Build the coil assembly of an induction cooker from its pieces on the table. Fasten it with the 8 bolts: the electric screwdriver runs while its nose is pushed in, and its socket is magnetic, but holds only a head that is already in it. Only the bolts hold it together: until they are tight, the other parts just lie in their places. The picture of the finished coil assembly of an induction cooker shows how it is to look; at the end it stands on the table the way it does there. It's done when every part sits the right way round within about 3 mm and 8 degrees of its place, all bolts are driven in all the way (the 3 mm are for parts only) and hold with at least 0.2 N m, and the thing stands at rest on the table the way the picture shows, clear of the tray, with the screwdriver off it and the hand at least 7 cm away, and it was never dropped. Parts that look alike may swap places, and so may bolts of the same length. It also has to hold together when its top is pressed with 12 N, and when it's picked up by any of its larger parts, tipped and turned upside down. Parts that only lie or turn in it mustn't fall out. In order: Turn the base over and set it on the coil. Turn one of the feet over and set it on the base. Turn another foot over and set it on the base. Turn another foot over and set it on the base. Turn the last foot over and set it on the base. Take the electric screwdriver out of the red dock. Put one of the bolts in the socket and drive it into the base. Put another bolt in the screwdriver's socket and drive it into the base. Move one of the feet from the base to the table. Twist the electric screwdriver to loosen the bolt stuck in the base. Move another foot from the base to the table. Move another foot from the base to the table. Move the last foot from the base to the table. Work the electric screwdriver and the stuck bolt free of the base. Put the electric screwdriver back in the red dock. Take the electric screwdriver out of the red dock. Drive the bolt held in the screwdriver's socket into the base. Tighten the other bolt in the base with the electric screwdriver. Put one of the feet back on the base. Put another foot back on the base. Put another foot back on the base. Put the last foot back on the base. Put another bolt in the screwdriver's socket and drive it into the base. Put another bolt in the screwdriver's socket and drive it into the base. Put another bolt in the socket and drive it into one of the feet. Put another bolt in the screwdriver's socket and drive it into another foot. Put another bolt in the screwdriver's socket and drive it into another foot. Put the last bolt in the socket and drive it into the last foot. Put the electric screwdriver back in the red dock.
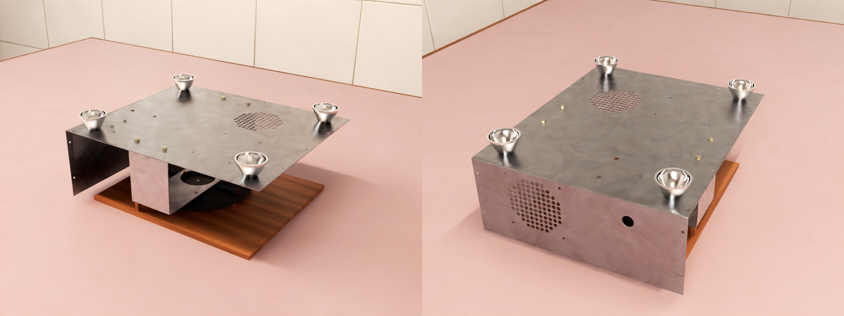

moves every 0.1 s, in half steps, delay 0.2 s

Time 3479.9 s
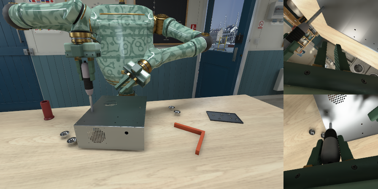C521 R450532371500600499599500487032e382474396 L478543371433550446574549454018e579500431

hold
hold
hold
hold
hold
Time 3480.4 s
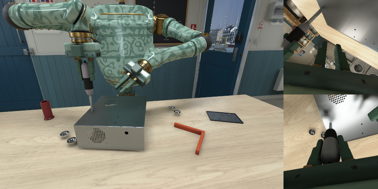C521 R450532371500600499599500487032e382474396 L478543371433550446574549454018e579500431

hold
hold
hold
R500498500
R500484500
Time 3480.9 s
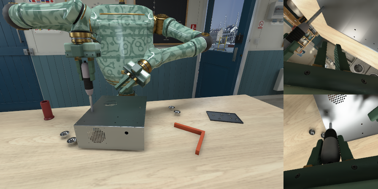C521 R450532371500600499599500487032e382474396 L478543371433550446574549454018e579500431

R501466502
R501448502
R499452503
R498468501
R498484501
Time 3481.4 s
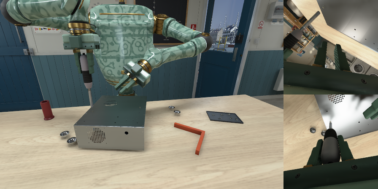C521 R450522371500600499599500487032e382469396 L478543371432550446574549454018e579500431

hold
hold
hold
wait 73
R503496501 L502498503502498499500
R514496503500502500500 L508498505503498498500
